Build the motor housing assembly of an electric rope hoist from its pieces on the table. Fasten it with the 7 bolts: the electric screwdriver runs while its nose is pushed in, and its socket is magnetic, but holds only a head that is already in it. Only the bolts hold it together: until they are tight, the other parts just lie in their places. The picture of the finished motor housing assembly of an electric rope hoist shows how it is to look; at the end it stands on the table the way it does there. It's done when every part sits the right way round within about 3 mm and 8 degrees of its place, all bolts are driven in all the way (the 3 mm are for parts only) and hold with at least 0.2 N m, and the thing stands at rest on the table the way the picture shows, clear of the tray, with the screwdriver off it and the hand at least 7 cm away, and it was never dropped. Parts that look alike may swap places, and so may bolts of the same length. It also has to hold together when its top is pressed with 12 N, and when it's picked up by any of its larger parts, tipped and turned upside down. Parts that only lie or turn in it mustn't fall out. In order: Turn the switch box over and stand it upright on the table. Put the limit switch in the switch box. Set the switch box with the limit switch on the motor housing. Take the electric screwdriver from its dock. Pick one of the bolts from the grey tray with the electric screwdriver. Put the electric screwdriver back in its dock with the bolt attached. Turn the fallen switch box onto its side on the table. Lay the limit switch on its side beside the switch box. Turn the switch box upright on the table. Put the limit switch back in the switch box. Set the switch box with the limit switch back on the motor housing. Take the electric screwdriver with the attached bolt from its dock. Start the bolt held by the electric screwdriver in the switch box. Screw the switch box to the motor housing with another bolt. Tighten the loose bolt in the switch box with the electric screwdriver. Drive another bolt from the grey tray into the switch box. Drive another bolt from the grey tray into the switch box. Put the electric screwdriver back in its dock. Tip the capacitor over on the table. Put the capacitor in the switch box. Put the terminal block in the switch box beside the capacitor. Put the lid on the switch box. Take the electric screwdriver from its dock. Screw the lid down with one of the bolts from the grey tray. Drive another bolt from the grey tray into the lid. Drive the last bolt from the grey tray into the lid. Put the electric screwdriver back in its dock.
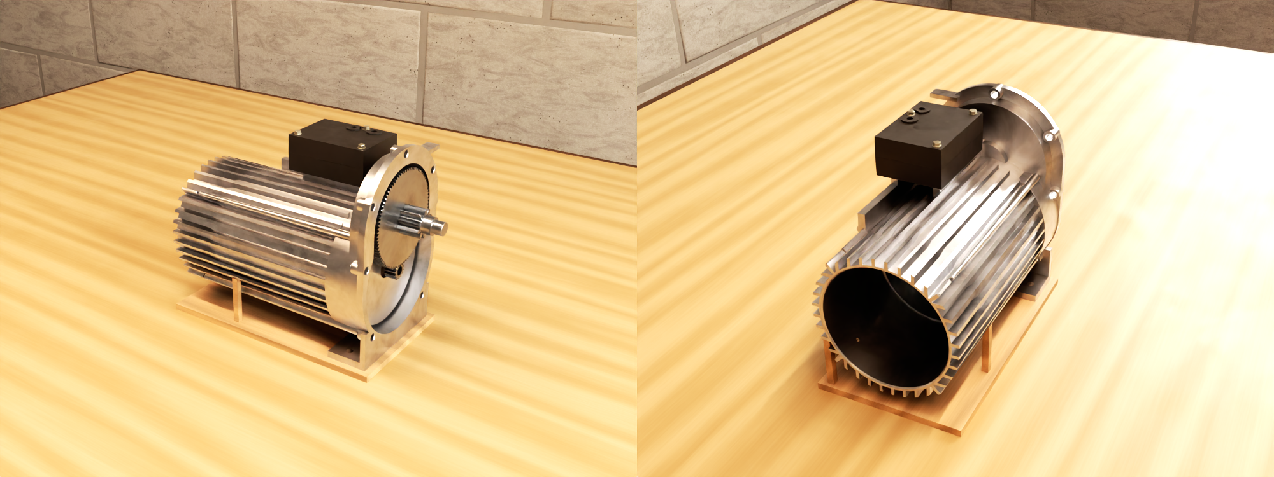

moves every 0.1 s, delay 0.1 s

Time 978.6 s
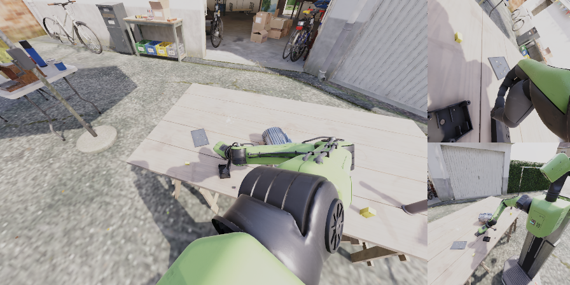C550 R509659360511594532430485570000t518539602i520552602m506543570r490540562e587588310 E452550

R494500508498514510500m500499503
R494500508498513510500m500500502
R494501508498513510500i500501500
R494501508498513510500
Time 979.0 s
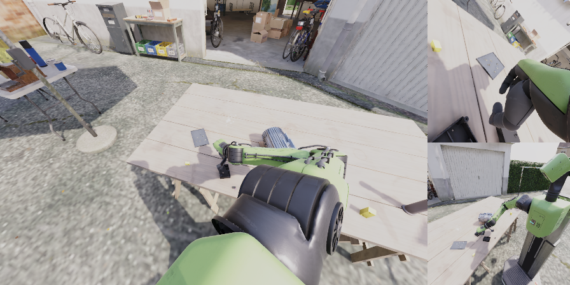C550 R506659364503596527449479583010t517529606i518565608m506543574r490540566e584595307 E452550

R493500508498513510500
R493499508498513510500
R493499507497513510500
R491500506497513510500
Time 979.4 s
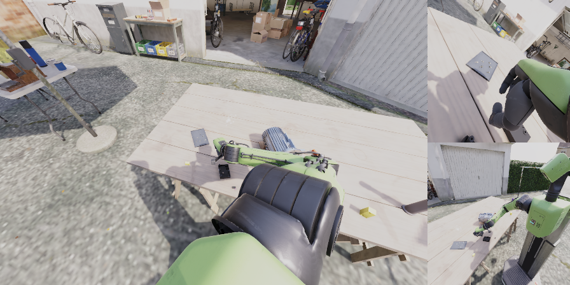C550 R503659367493597523470476592010t517529607i518565608m506543574r490540566e581601305 E452550

R490501506497513511500
R490501506497513511500
R491500506497513510500
R491499505497512510500
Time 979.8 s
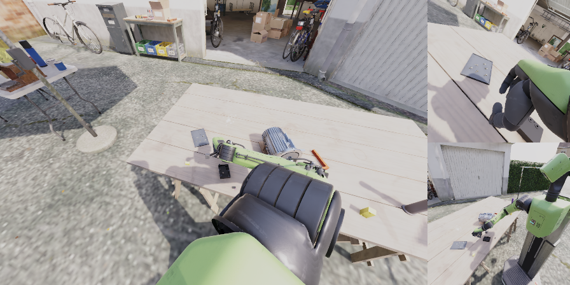C550 R498660370481596521494478597010t517529607i518565608m506543574r490540566e576608303 E452550

R490499504497512511500
R490500503497511510500
R492500503497509507500
R495499502499505504500
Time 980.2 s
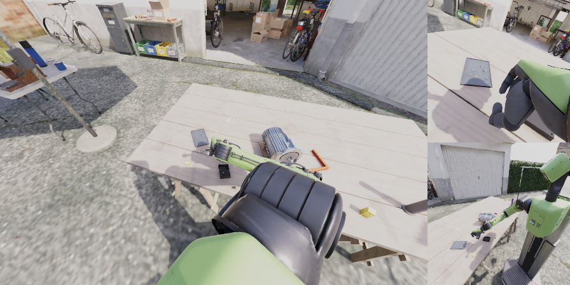C550 R493660372471593520514484598010t517529607i518565608m506543574r490540566e571614301 E452550

R498499501500502502500
hold
R500500500500500500500
hold
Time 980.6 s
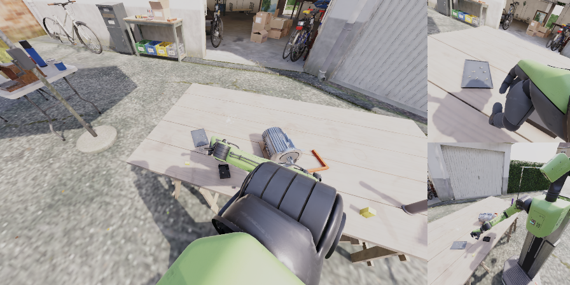C550 R492659372468593520517485597010t517529607i518565608m506543574r490540566e569615301 E452550

B499500500
B493500501
R499500500 B483500504
R497499498500499500500 B471500511
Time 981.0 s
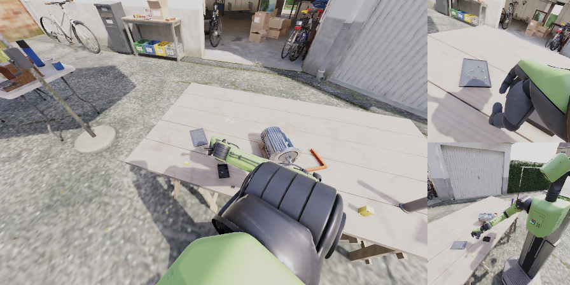C550 R493660372469593520517485597010t517529607i518565608m506543574r490540566e569615301 E452550

R492498497500498500500 B460499518
R488498497500497501500 B451498521
R490498498 B444498521
R495499499500499500500 B439497520
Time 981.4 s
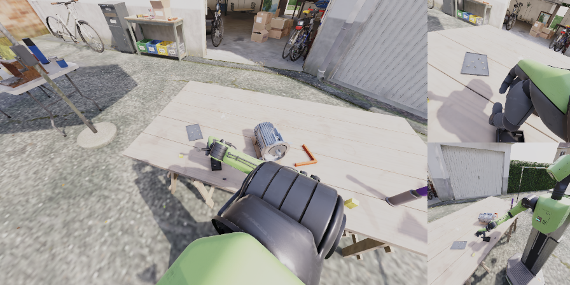C550 R488659372468593519514485598010t517529607i518565608m506543574r490540566e564618302 E452550

B436497520
R502500500 B436497517
R504500501 B438497515
R504500501500501500500 B441497514
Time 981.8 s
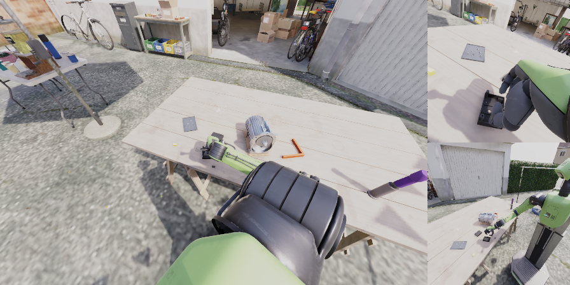C550 R488659372468593519514485598010t517529607i518565608m506543574r490540566e562619302 E452550

R504500501 B447497510
R505500501500501500500 B455498507
R506501502500501500500 B464498504
R506501502500502500500 B475498502
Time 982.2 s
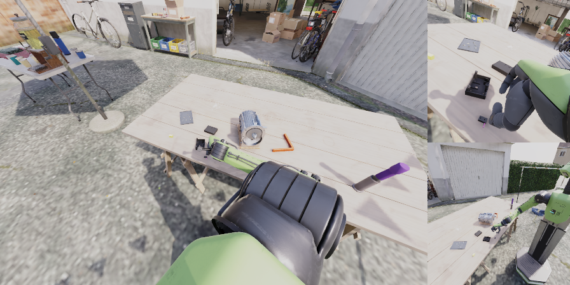C550 R490659372468593520515484598010t517529607i518565608m506543574r490540566e565617302 E452550

R505501501 B487498499
R504502501
R502501502
R500501501
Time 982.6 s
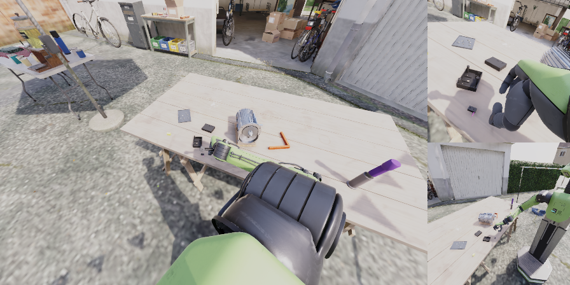C550 R493659372468593520517484597010t517529607i518565608m506543574r490540566e569615301 E452550

R498500499
hold
hold
hold
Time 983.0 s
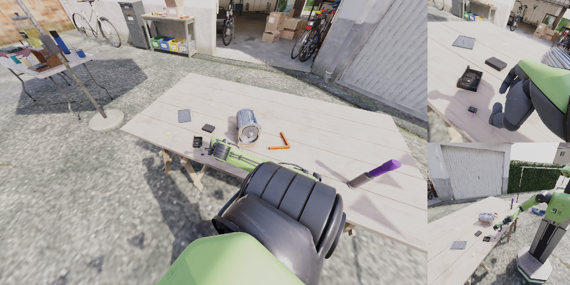C550 R492659372468593520517485597010t517529607i518565608m506543574r490540566e569615301 E452550

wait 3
B500500500
hold
R501500500
R501499500500501500500
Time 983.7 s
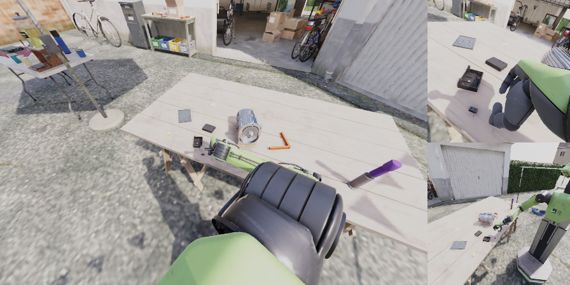C550 R492659372468593520517485597010t517529607i518565608m506543574r490540566e569615301 E452550

hold
hold
hold
hold
hold
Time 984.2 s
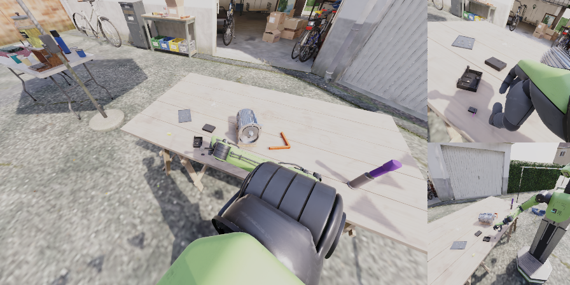C550 R493659372468593520518485597010t517529607i518565608m506543574r490540566e569615301 E452550

R500503500
R500510500e500509500
R500515500e501516501
R500514499
R500507499e500508500
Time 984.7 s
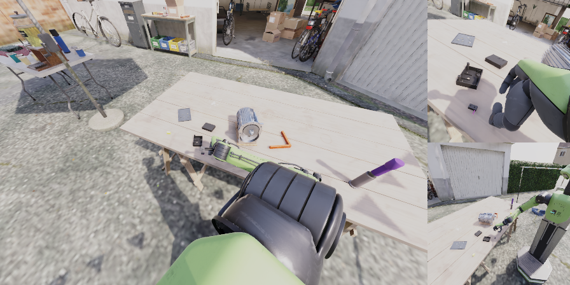C550 R493659373468593520518485597010t517529607i518565608m506543574r490540566e569615301 E452550

hold
hold
hold
hold
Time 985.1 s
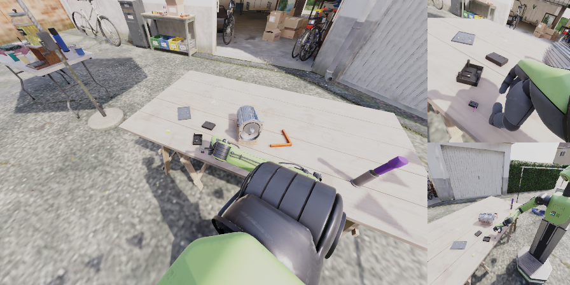C550 R493659372468593520518485597010t517529607i518565608m506543574r490540566e569615301 E452550

hold
hold
hold
hold
hold
R500500500
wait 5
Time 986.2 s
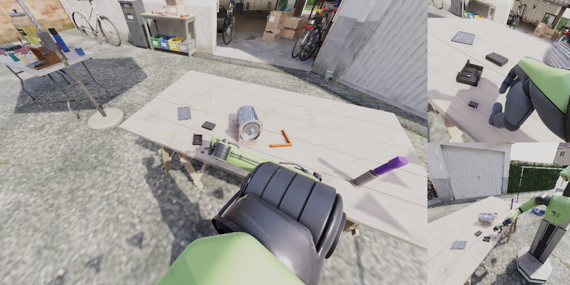C550 R493659372468593520518485597010t517529607i518565608m506543574r490540566e569615301 E452550

hold
hold
hold
hold
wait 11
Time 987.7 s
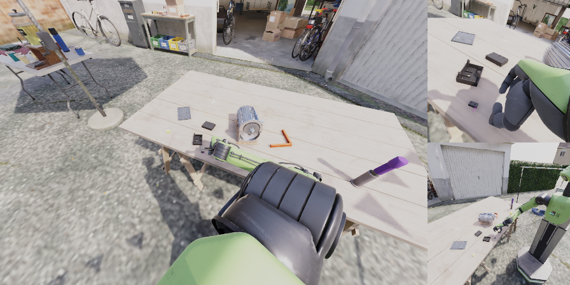C550 R493659372468593520518485597010t517529607i518565608m506543574r490540566e569615301 E452550

hold
R500501500
R500503500
R500505500e500506500
R500504500
hold
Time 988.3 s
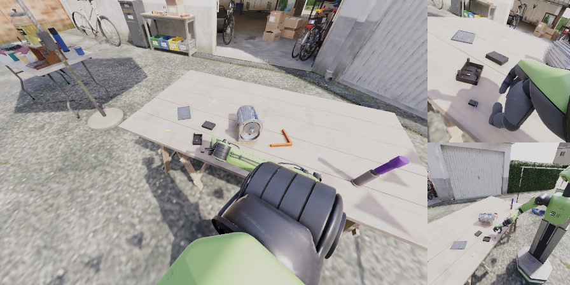C550 R493659372468593520518485597010t517529607i518565608m506543574r490540566e569614301 E452550

hold
hold
hold
hold
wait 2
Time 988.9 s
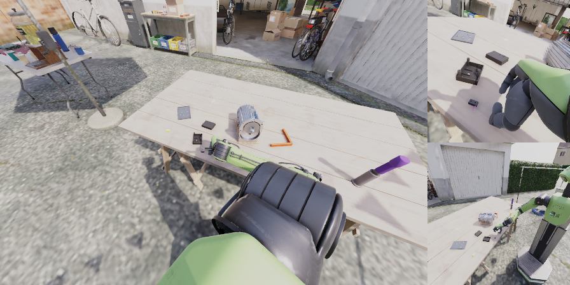C550 R493659372468593520518485597010t517529607i518565608m506543574r490540566e569615301 E452550

R495500500
R487500502498501499500
R482501504498502499500
R482502504498501500500
